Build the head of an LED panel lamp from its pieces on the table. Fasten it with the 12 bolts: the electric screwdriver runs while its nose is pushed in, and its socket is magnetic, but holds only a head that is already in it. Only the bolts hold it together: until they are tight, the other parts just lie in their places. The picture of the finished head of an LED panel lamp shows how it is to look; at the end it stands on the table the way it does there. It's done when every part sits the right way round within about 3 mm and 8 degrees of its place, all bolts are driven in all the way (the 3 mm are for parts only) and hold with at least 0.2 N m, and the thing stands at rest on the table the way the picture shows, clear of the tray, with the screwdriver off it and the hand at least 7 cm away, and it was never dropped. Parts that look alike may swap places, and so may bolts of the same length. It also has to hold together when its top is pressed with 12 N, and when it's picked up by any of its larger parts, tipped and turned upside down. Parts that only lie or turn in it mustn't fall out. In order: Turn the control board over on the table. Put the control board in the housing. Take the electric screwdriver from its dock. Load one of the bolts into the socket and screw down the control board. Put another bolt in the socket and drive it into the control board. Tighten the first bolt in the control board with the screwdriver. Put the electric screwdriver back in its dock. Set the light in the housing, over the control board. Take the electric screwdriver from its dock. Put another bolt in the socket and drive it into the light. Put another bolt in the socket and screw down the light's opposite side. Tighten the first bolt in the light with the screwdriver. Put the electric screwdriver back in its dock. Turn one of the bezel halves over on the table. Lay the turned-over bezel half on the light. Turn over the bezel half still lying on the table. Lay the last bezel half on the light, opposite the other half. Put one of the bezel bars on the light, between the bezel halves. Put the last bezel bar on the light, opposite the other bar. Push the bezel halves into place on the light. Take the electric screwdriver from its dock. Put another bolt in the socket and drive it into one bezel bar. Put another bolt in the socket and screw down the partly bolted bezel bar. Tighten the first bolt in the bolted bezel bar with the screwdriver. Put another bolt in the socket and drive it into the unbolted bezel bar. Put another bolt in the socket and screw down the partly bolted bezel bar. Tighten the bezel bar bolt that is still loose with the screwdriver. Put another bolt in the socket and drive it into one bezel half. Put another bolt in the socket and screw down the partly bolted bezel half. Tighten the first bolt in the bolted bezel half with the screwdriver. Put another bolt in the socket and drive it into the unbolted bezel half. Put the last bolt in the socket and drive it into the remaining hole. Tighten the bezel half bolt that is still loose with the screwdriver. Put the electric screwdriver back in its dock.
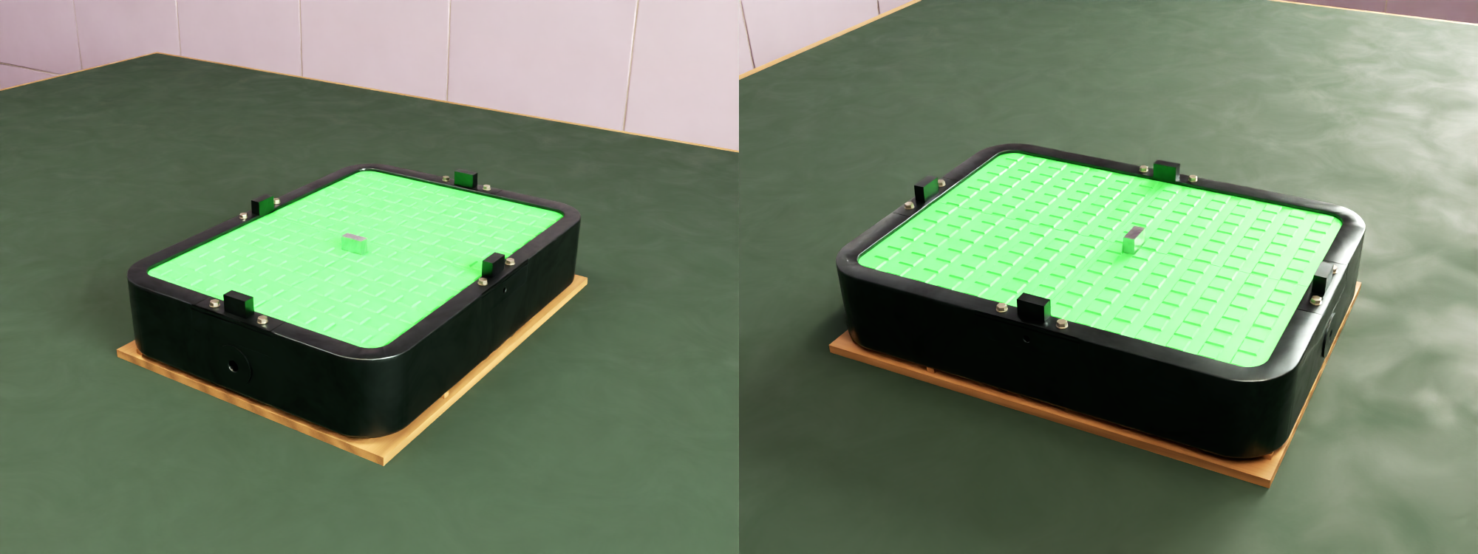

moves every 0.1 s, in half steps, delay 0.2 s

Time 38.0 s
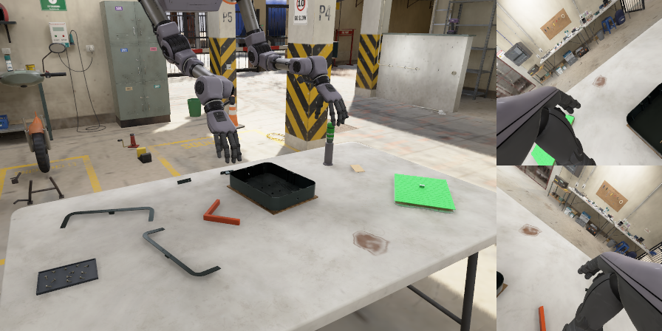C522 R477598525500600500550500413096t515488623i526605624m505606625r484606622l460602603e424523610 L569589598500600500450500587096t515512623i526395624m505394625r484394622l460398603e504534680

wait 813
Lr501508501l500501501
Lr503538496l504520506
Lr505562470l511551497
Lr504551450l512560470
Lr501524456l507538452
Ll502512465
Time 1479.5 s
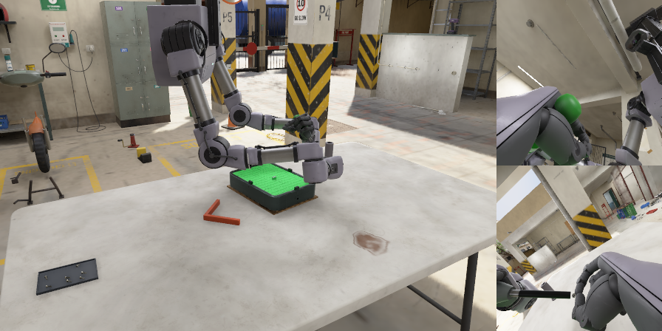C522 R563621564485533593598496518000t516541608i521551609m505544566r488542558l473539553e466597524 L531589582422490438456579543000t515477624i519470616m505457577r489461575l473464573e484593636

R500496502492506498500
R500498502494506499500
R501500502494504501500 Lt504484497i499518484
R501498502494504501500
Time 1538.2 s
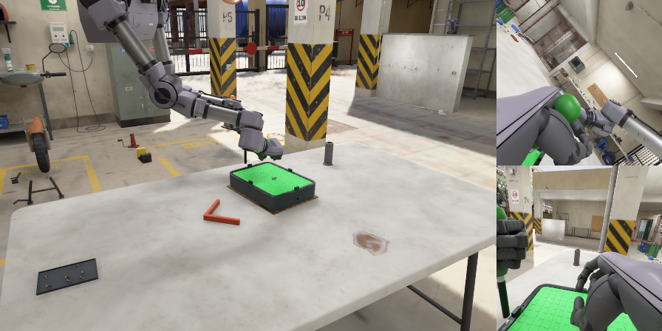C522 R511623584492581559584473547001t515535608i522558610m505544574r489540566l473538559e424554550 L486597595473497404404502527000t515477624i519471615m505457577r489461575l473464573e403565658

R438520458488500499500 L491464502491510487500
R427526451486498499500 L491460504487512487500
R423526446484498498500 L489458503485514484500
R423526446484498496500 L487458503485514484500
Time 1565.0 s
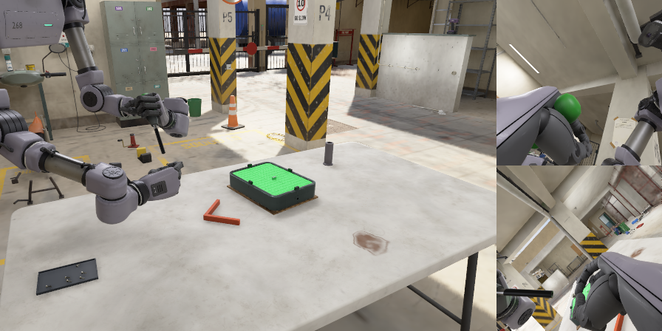C522 R438595490502501600598481498000t515541608i521551609m505544565r488542558l473539553e343561456 L406554508421486440449571550000t515478623i519471615m505457577r489461575l473464573e358562571

hold
R502498500502502499500
hold
hold
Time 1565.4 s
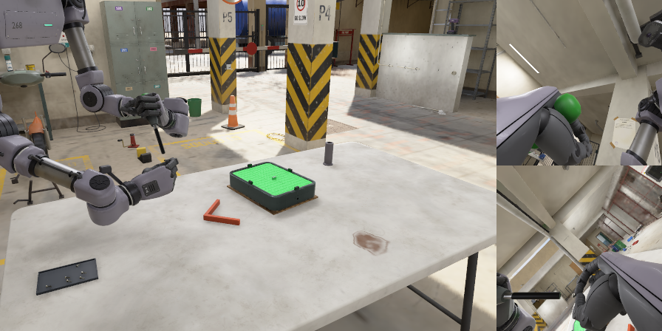C522 R437593490513495599596477486000t515541608i521551609m505544565r488542558l473539553e340562457 L406554508421486440449571550000t515478623i519471615m505457577r489461575l473464573e358562571

hold
hold
hold
hold
hold
hold
hold
Li499516485
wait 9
R498498500498502501500
R498498501497504503500
R495496505495506505500
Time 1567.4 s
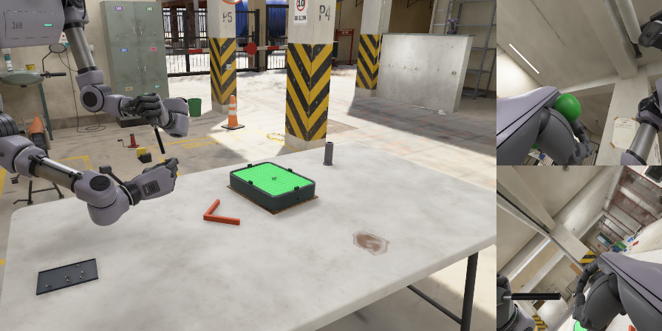C522 R437593490513494599596476486000t515541608i521551609m505544565r488542558l473539553e339562457 L406554508421486440449571550000t515478623i519471615m505457577r489461575l473464573e358562571

R494490507495510505500
R492490508495510505500
R492492508493510504500
R494492507493510504500
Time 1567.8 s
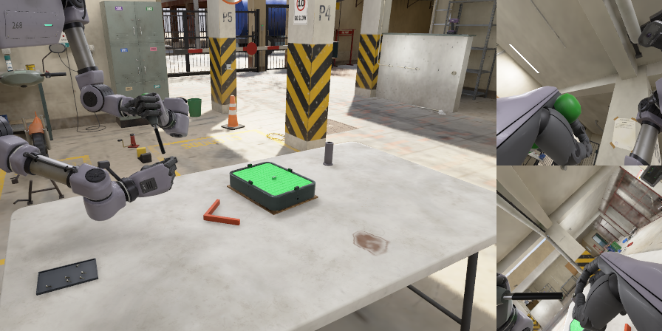C522 R436592491519499598596479481000t515541608i521551609m505544565r488542558l473539553e332564459 L406554508421486440449571550000t515478623i519471615m505457577r489461575l473464573e358562571

R495492505492510506500
R497494503493508504500
R499494504493508504500
R500496502495508505500
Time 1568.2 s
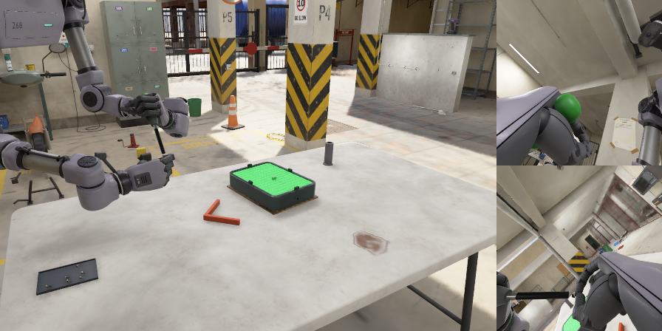C522 R435591492525505597595482476000t515541608i521551609m505544565r488542558l473539553e325565462 L406554508421486440449571550000t515478623i519471615m505457577r489461575l473464573e358562571

R499498504495506503500
R499498504495506503500
R500498502495506503500
R500498502495504503500
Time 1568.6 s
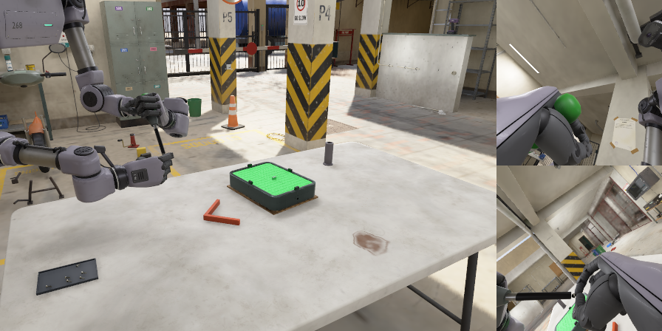C522 R435590493530510595595483472000t515541608i521551609m505544565r488542558l473539553e321565465 L406554508421486440449571550000t515478623i519471615m505457577r489461575l473464573e358562571

R500498500495504503500
R502498500495506503500
R500498502495506503500
R500498502495504503500
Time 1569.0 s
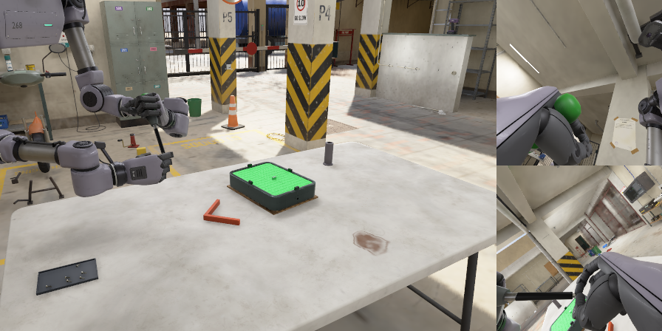C522 R435590493533514593594485469000t515541608i521551609m505544565r488542558l473539553e319565468 L406554508421486440449571550000t515478623i519471615m505457577r489461575l473464573e358562571

R501498502495504503500
R501500502495506503500
R500500502495506503500
R500500502495506503500
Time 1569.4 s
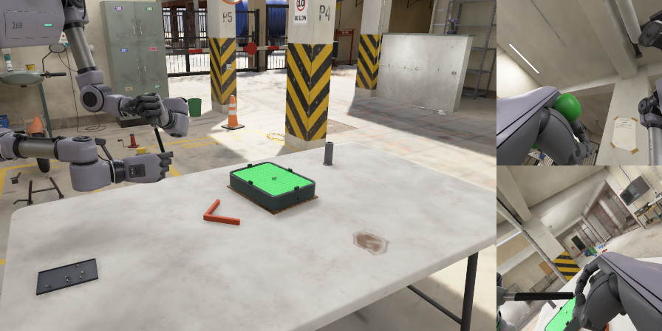C522 R435590493536518592593486466000t515541608i521551609m505544565r488542558l473539553e318565471 L406554508421486440449571550000t515478623i519471615m505457577r489461575l473464573e358562571

R500498500493506504500
R498498500493508504500
R498496500493508504500
R496498499493508504500
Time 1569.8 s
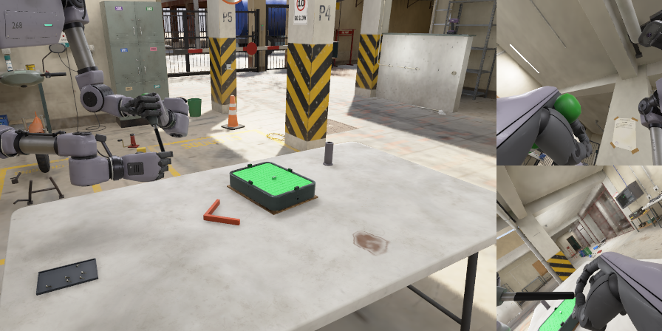C522 R435590493539523589592487463000t515541608i521551609m505544565r488542558l473539553e315565475 L406554508421486440449570550000t515478623i519471615m505457577r489461575l473464573e358562571

R498498500493506504500
hold
hold
R500500500500502500500 Li499516486
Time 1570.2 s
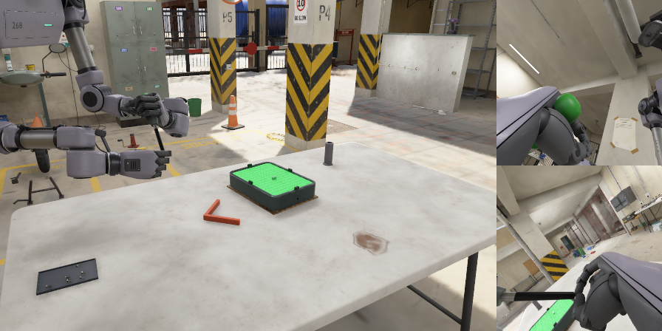C522 R435590493543529585590488459000t515541608i521551609m505544565r488542558l473539553e314565479 L406554508421486440449571550000t515478623i519471615m505457577r489461575l473464573e358562571

hold
hold
Li499517485
hold
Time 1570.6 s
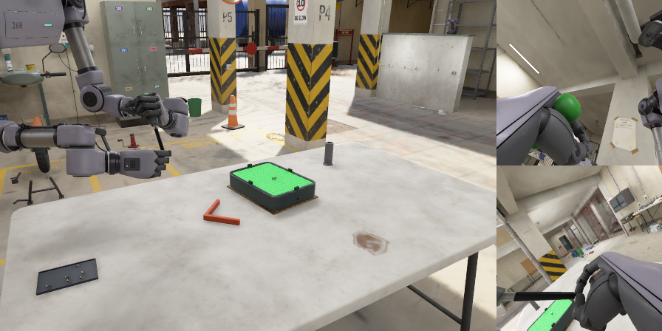C522 R435590493544529585590488458000t515541608i521551609m505544565r488542558l473539553e314565480 L406554508421486440449570550000t515478623i519471615m505457577r489461575l473464573e358562571

Li499516486
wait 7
R500500500498502500500t501501500i500497498m500500501
R500502498498502501500r500499501
R500502498498502501500m500500502l500500501
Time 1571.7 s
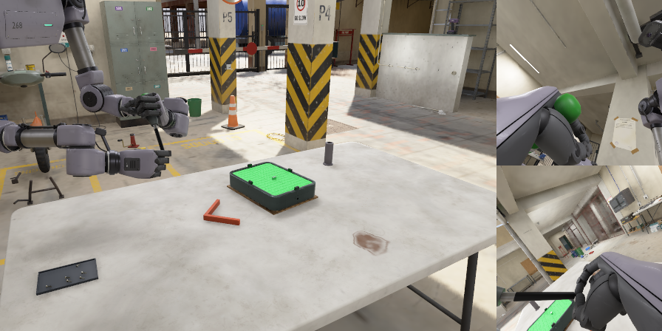C522 R435590493544529585590488458000t515541608i521551609m505544565r488542558l473539553e314565480 L406554508421486440449570550000t515478623i519471615m505457577r489461575l473464573e358562571

R503502497r500499502
R503504497
R501504496500502502500i500498498m500500501l500500501
R500504498r500500501
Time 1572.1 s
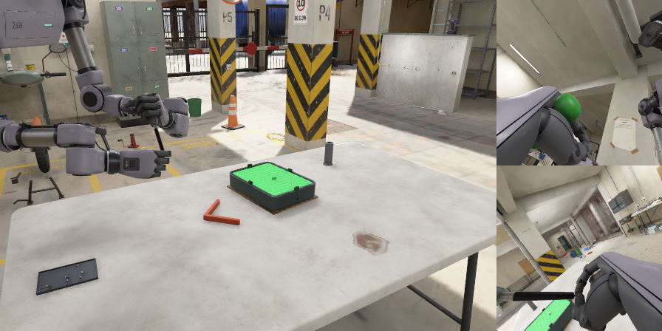C522 R435590492545531584589488457000t516540608i521551609m505544567r488541560l473539554e314565480 L406554508421486440449570550000t515478623i519471615m505457577r489461575l473464573e358562571

Rm500500501
Rt500502499i500499500
hold
hold
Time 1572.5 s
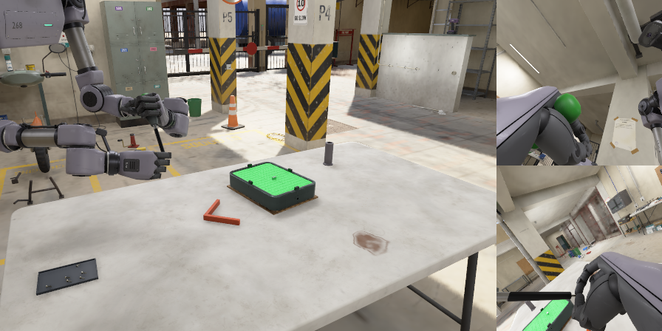C522 R435591492545531583589488456000t516541608i521551609m505544568r488541561l473539555e314565481 L406554508421486440449570550000t515478623i519471615m505457577r489461575l473464573e358562571

Ri500498499m500500501
hold
Rl500499501
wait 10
Rr500500501
Rt500499500i500501500m500500501r500500502l500500501
Rt500495500i500505500m500500504r500499504l500500503
Rt500493500i500507500m500500505r500499504l500500504
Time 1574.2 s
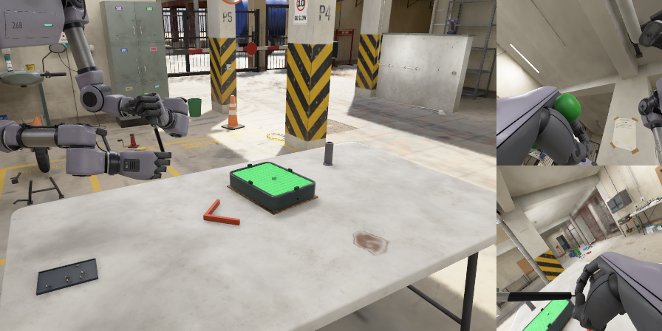C522 R435591492545531584589488456000t515542608i521551609m505544569r489541562l473538556e314565481 L406554508421486440449570550000t515478623i519471615m505457577r489461575l473464573e358562571

hold
hold
R500502498
R503504495
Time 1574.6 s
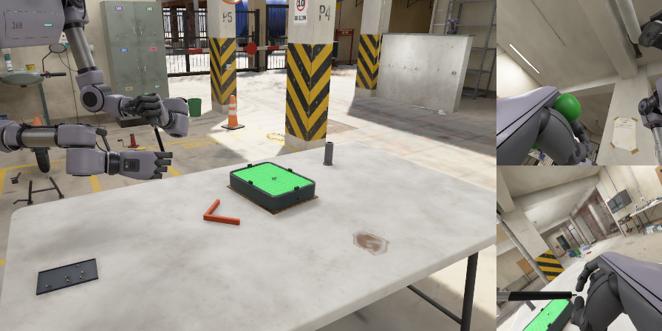C522 R435591492545531584589488456001t515535608i522558609m505544574r489540566l473538560e314565481 L406554508421486440449571550000t515478623i519471615m505457577r489461575l473464573e358562571

R506508491498498500500
R511514490 L504500501502498500500
R515518489495496497500 L505502503504496501500
R518524492491494496500 L508508510505494505500
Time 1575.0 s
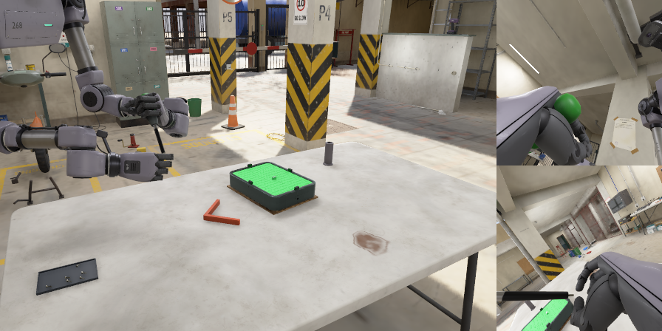C522 R436593490545532584589488457001t515535608i522558609m505544574r489540566l473538560e315565478 L407554508422486439449570550000t515478623i519471615m505457577r489461575l473464573e358562571

R521526497485490492500 L513514515506492510500
R527528507480484489500 L516518520509488513500
R530528511474480488500 L518520521511486515500
R529526515473480485500 L518524519513486515500
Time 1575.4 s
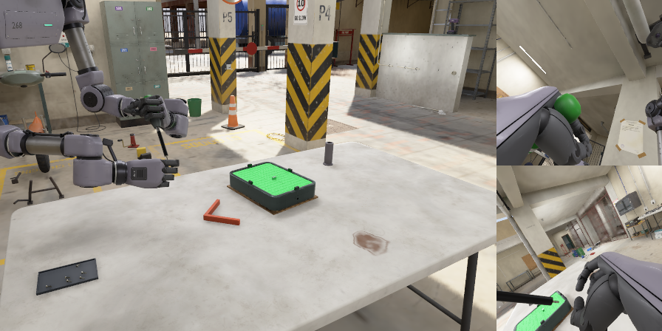C522 R441599490540538583592479466001t515535608i522558609m505544574r489540566l473538560e322565473 L409557511427484434441564549000t515478623i519471615m505457577r489461575l473464573e356563575

R529526517473480485500 L520526517512484517500
R529526517472478487500 L521528515512484517500
R527524515472478487500 L521530513514486518500
R525522514472478487500 L522534512517486516500i499516485
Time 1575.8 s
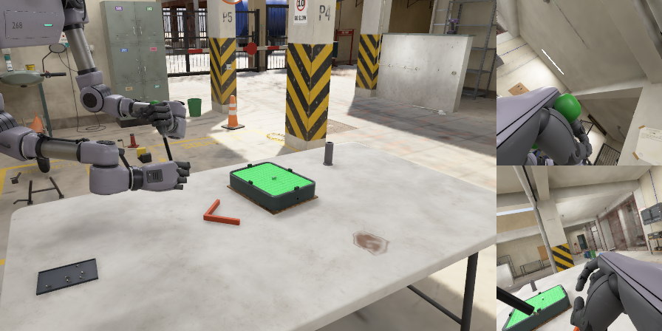C522 R447605493532551580592464486001t515535608i522558609m505544574r489540566l473538560e334564471 L414563515437481425428551547000t515478623i519471615m505457577r489461575l473464573e353564581

R523522516472476489500 L522538510519486517500
R520522517474476489500 L521540507518486519500
R521520515474476489500 L522544501520484519500
R521520515473476491500 L521548499522484518500
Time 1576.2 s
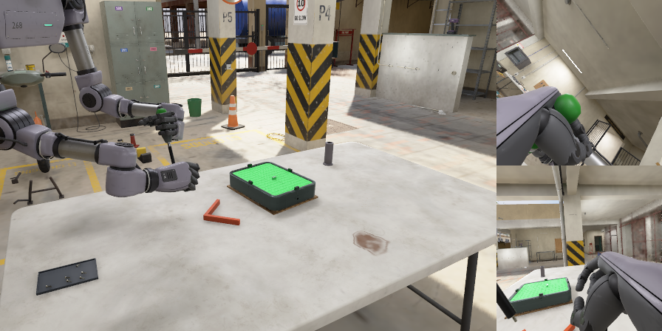C522 R451610497524564573589455510001t515535608i522558609m505544574r489540566l473538560e345562470 L419571516447482417418535545000t515478623i519472615m505457577r489461575l473464573e350564584

R521518515473474491500 L522550495522486518500
R521514515475474492500 L522550495522486518500
R519514515475474494500 L520554495524484518500
R515514516477474494500 L518552494525486516500
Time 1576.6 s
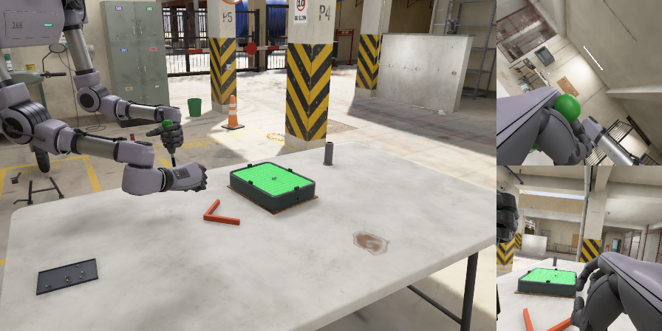C522 R456615500516576564582454535001t515535608i522558609m505544574r489540566l473538560e357557471 L424582515458489410410516540000t515478623i519472615m505457577r489461575l473464573e348565584

R511510515481476495500 L514542491520488511500
R509504506488486497500 L510524494513492505500
R504502501
hold
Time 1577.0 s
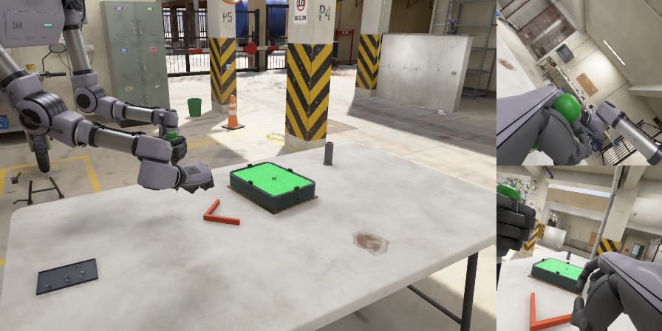C522 R458617502509583555573457553001t515535608i522558609m505544574r489540566l473538560e366552472 L428591514467498406406503533000t515478623i519472615m505457577r489461575l473464573e346565582

L500498500502500500500
hold
hold
hold
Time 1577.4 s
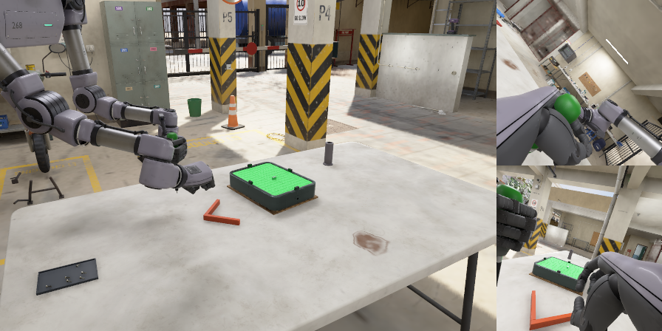C522 R458617502509583554573457553001t515535608i522558609m505544574r489540566l473538560e366552472 L428591514467498406406502533000t515478623i519472615m505457577r489461575l473464573e346565582

hold
Li499516486
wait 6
B501502500
B504508500
B509517500
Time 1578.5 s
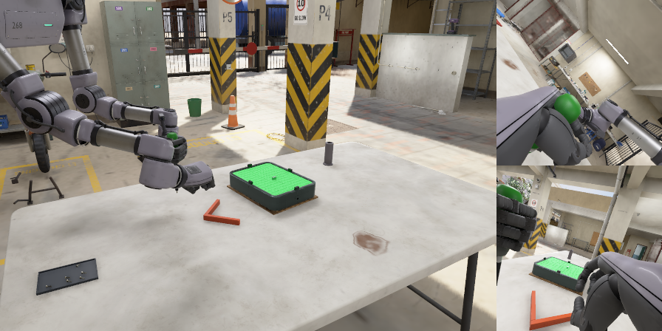C522 R458617502509583554573457553001t515535608i522558609m505544574r489540566l473538560e366552472 L428591514467498406406502533000t515478623i519471615m505457577r489461575l473464573e346565582

B513526500
B517534501
B521541501
B524548501
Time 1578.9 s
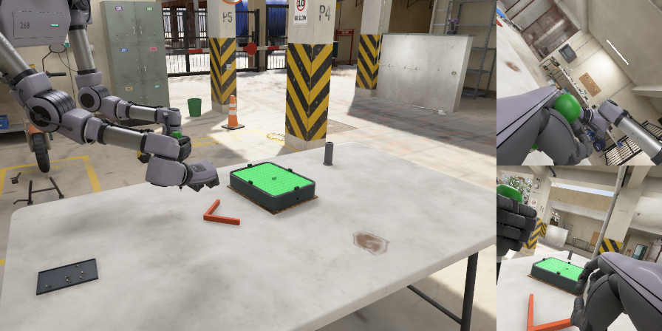C522 R463617509509583554573457553001t515535608i522558609m505544574r489540566l473538560e373552481 L433591521467498406406502533000t515478623i519471615m505457577r489461575l473464573e353565591

B526552500
B528556500
B531560500
B532562501
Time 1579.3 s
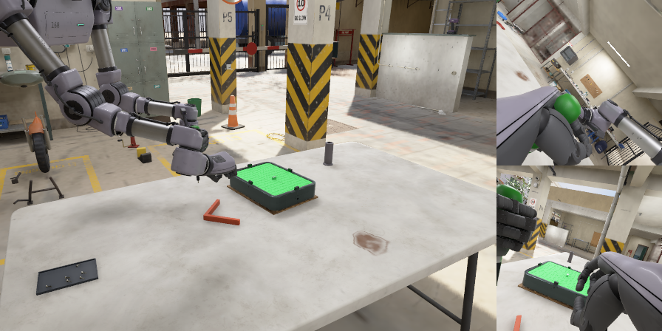C522 R477617528509583554573457553001t515535608i522558609m505544574r489540566l473538560e387552501 L446591540467498405405502533000t515478623i519471615m505457577r489461575l473464573e367565610

B532562501
B531562501
B531561501
B529558501
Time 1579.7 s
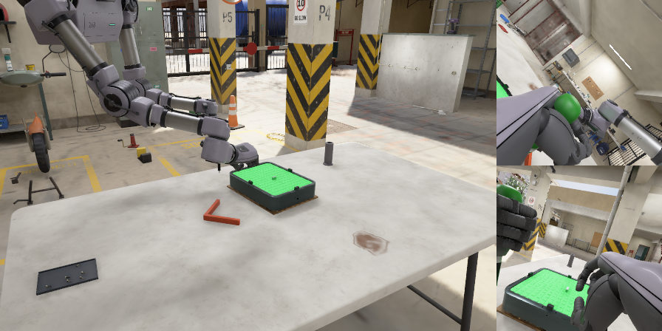C522 R494617552509583554573457553001t515535608i522558609m505544574r489540566l473538560e405552525 L464591564468498405405502532000t515478623i519471615m505457577r489461575l473464573e384565635

L500500498 B528555500
B525549500
B522543501
B518537501
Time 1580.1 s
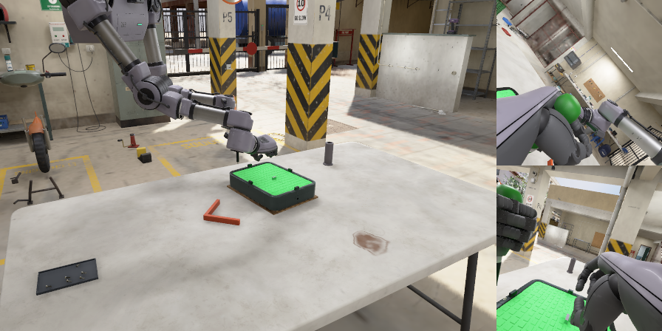C522 R511617575509583555573457554001t515535608i522558609m505544574r489540566l473538560e421552547 L480592587468498405405502532000t515478623i519471615m505457577r489461575l473464573e400565656

B515530500
B511522500
B507513500
hold
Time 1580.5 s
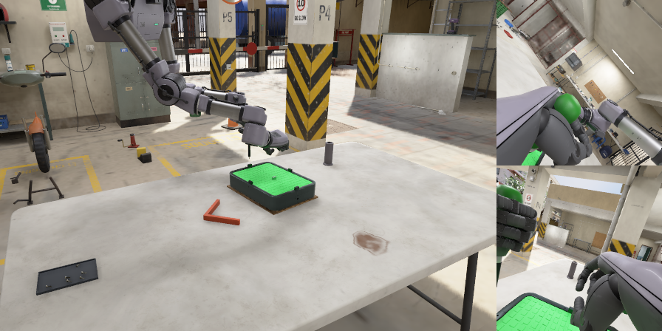C522 R520617589509583555573457554001t515535608i522558609m505544574r489540566l473538560e430552559 L490591601468499405405502532000t515478623i519471615m505457577r489461575l473464573e409565668

hold
hold
hold
hold
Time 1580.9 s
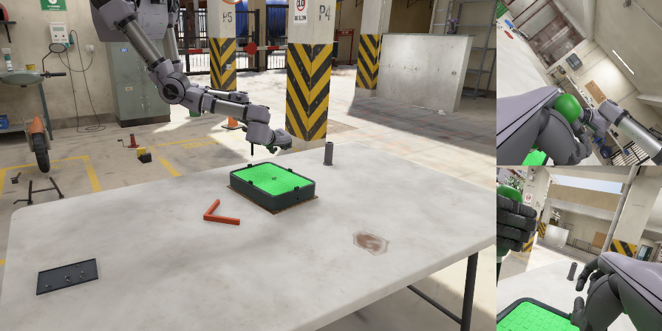C522 R521617590509583554573457554001t515535608i522558609m505544574r489540566l473538560e430552560 L491592602468498405405502532000t515478623i519471615m505457577r489461575l473464573e409565669

hold
hold
hold
hold
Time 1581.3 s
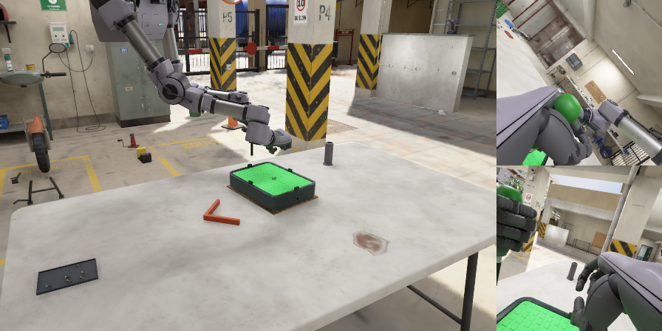C522 R522617591509583554573457554001t515535608i522558609m505544574r489540566l473538560e430552560 L491592602468498405405502532000t515478623i519471615m505457577r489461575l473464573e409565669

hold
hold
hold
hold
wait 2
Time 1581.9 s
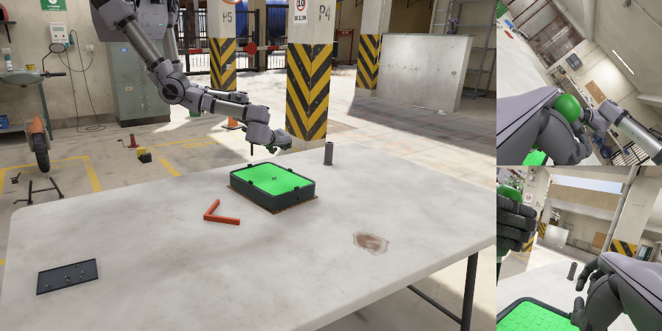C522 R522617591509583554573457554001t515535608i522558609m505544574r489540566l473538560e430552560 L491592602468498405405502532000t515478623i519471615m505457577r489461575l473464573e409565669

hold
hold
hold
hold
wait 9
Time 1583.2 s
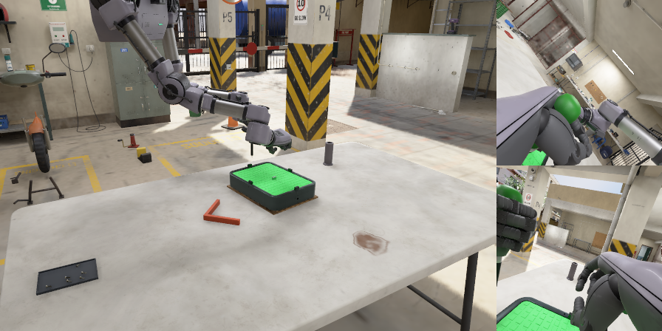C522 R522617591509583554573457554001t515535608i522558609m505544574r489540566l473538560e430552560 L491592602468498405405502532000t515478623i519471615m505457577r489461575l473464573e409565669

hold
hold
hold
hold
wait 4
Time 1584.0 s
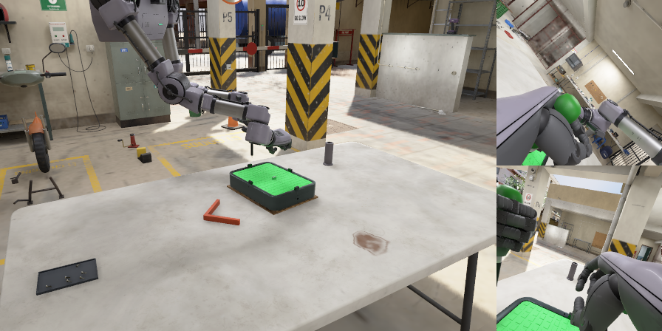C522 R522617591509583554573457554001t515535608i522558609m505544574r489540566l473538560e430552560 L491592602468498405405502532000t515478623i519471615m505457577r489461575l473464573e409565669

hold
hold
hold
hold
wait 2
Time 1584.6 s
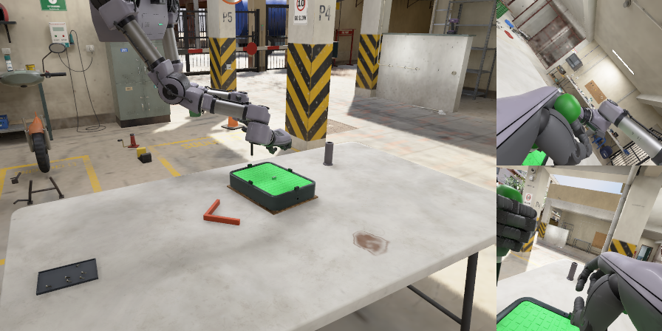C522 R522617591509583554573457554001t515535608i522558609m505544574r489540566l473538560e430552560 L491592602468498405405502532000t515478623i519471615m505457577r489461575l473464573e409565669

hold
hold
hold
hold
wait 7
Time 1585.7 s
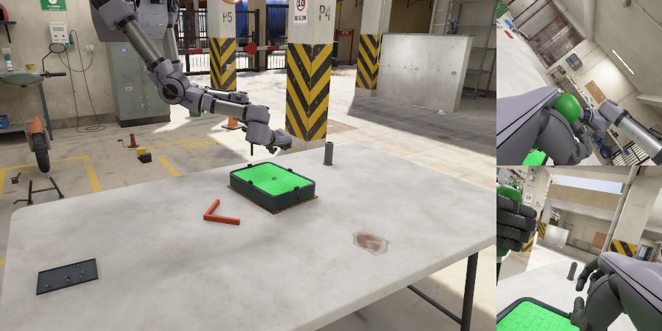C522 R522617591509583554573457554001t515535608i522558609m505544574r489540566l473538560e430552560 L491592602468498405405502532000t515478623i519471615m505457577r489461575l473464573e409565669

hold
hold
hold
hold
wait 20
